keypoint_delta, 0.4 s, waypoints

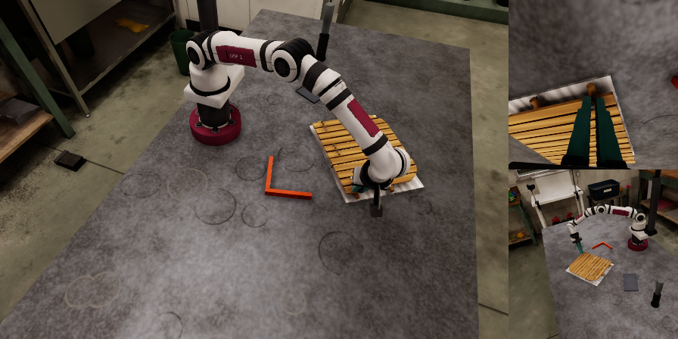R 285 696 469, 7 92 37, -98 0 19, 6. Camera 745, 0 79 61, 100 0 0

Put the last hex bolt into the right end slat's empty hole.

R500500500515500497485500503
